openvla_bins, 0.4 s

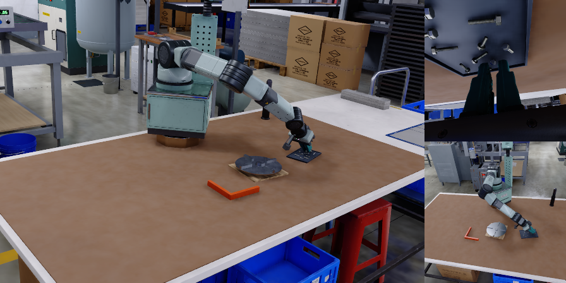R 413 27 2076, 39 53 75, -76 -27 59, 11. Camera 739, 7 -94 -35

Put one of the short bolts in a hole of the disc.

128 129 128 128 128 128 0
